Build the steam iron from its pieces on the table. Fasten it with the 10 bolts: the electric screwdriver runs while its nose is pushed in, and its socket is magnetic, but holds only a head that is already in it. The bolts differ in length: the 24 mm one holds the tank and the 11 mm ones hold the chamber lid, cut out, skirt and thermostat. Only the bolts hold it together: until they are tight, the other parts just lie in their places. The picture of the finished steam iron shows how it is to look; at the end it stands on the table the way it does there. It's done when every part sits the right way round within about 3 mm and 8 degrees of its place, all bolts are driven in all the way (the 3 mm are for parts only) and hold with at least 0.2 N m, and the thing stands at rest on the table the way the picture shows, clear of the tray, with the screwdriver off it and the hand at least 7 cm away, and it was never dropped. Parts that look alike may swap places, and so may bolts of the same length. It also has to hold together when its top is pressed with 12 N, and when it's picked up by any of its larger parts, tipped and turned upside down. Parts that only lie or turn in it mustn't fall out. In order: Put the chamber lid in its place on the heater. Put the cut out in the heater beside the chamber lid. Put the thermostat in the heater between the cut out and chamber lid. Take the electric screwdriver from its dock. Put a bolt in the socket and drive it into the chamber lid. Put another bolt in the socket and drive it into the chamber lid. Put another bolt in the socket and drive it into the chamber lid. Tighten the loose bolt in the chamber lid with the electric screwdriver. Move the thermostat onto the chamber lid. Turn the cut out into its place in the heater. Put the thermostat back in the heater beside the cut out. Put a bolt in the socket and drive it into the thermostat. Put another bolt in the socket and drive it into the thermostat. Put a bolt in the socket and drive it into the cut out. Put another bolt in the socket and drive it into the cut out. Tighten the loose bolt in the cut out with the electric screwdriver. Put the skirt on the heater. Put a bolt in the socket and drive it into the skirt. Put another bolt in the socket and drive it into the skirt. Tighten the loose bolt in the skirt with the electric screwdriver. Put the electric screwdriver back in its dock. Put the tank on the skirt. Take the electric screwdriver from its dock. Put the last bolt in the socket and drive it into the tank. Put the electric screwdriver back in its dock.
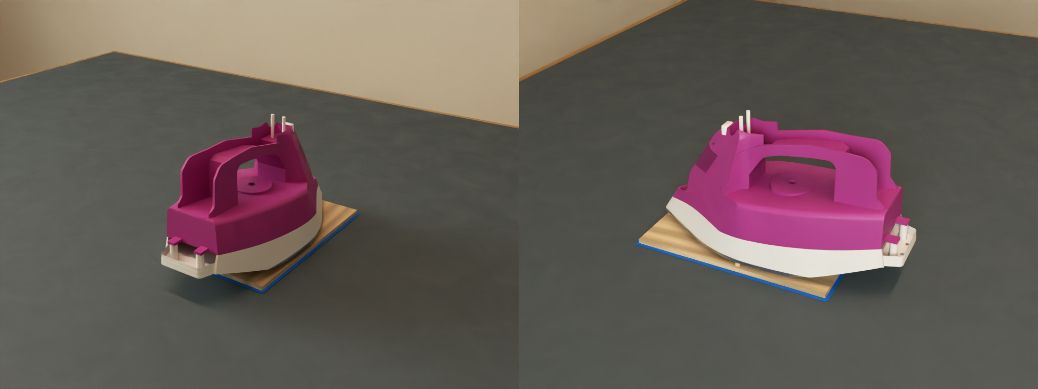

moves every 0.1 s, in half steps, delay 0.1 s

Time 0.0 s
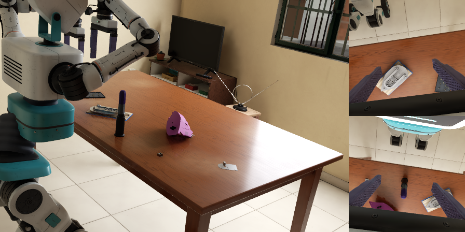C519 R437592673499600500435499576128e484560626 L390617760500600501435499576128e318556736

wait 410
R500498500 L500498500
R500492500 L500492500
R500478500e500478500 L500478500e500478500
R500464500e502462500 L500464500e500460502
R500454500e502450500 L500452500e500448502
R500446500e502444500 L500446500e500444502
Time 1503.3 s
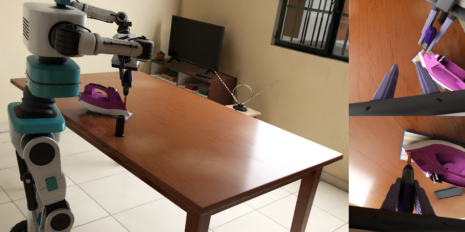C519 R458640763507588548401499517029e478574661 L459622792532585458421500439043e365553803

hold
hold
hold
hold
hold
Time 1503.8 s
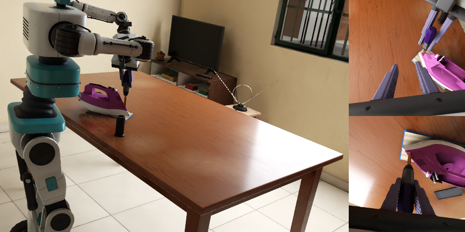C519 R458640764507588548401499517029e478574661 L459622792532585458421500439043e365553803

hold
hold
hold
hold
hold
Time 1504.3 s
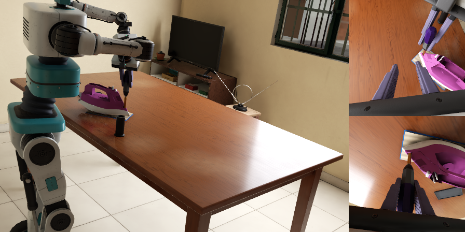C519 R458640764507588548401499517029e478574661 L459622792532585458421500439043e365553803

hold
hold
hold
hold
hold
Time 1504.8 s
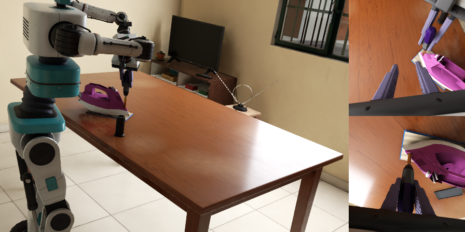C519 R459640764507588548401498517029e479574661 L459622792532585458421500439043e365553803

hold
hold
hold
hold
hold
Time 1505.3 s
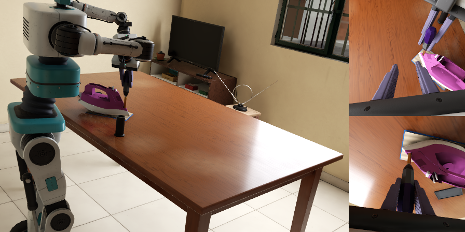C519 R459640764507588548401498517029e479574661 L459622792532585458421500439043e365553803

hold
hold
hold
hold
hold
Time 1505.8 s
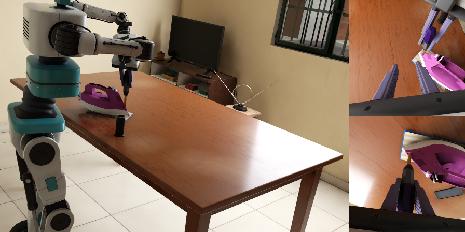C519 R459640764507588548401499517029e478574661 L459622792532585458421500439043e365553803

hold
hold
hold
hold
hold
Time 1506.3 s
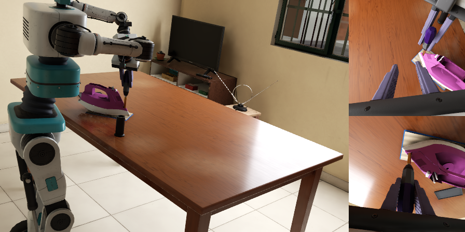C519 R459640764507588548402499517029e478574661 L459622792532585458421500439043e365553803

hold
hold
hold
hold
hold
